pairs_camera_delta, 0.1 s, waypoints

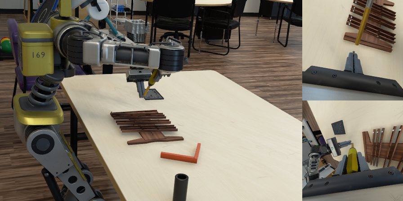R 19 -107 1818, -30 50 81, 23 86 -45, 31. L -43 -26 1988, 16 96 -24, -93 6 -37, 2. Base. Camera 1481, 7 -94 -34

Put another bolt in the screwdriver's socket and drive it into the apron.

R: position x=+0 y=+0 z=+0 rotation rx=+0.1 ry=+0.0 rz=+0.0 grip=-10 | L: position x=+2 y=+0 z=-6 grip=-2 | base forward=-1 left=+0 turn_left=+0.0
